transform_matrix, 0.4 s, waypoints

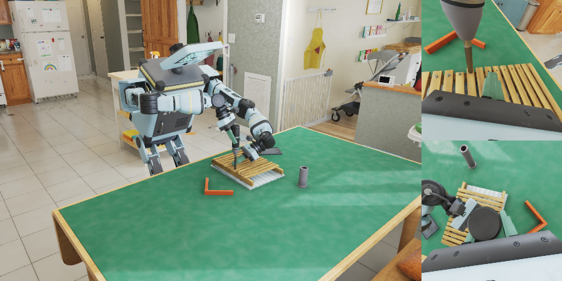R 630 -3 211, 46 22 -86, 43 -90 -1, 36. L 590 25 60, -33 -78 -53, -92 39 0, 0. Base. Camera 1716 -1017 804, -73 57 -37, 62 78 0
right matrix: 0.776 0.426 0.465 0.630 0.362 -0.905 0.225 -0.003 0.516 -0.006 -0.856 0.211; gripper: 0.036
left matrix: -0.209 -0.922 -0.327 0.590 -0.487 0.388 -0.783 0.025 0.848 -0.004 -0.529 0.060; gripper: 0.000
base: 0.000 0.000 0.000

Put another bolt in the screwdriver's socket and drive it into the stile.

right matrix: 0.779 0.426 0.460 0.630 0.361 -0.904 0.227 -0.003 0.513 -0.010 -0.858 0.211; gripper: 0.026
left matrix: -0.210 -0.922 -0.327 0.590 -0.488 0.388 -0.782 0.025 0.847 -0.004 -0.531 0.060
